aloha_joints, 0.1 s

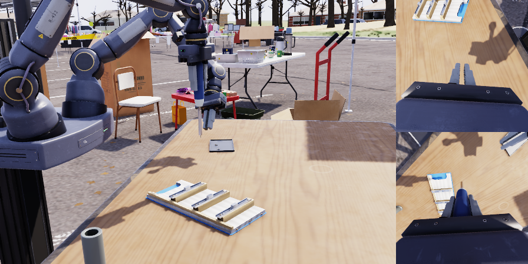R joints -40 47 -20 70 -4 72 57, 526 3 1057, 2 -1 -100, 52 86 0, 30. L joints 18 50 -4 85 28 58 27, 508 212 877, -2 -67 -74, -91 31 -27, 9. Torso joints 552. Base. Camera 775 -1106 1231, -22 94 -27, 98 22 -4
[0.315, 0.869, -0.074, 1.483, 0.493, 1.008, 0.464, 0.08, -0.698, 0.828, -0.353, 1.224, -0.071, 1.250, 1.003, 0.28, 0.552, 0.000, 0.000, 0.000]

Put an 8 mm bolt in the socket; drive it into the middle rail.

[0.226, 0.846, -0.177, 1.472, 0.304, 0.905, 0.411, 0.08, -0.602, 0.819, -0.348, 1.239, -0.089, 1.213, 0.870, 0.00, 0.552, 0.000, 0.000, 0.000]
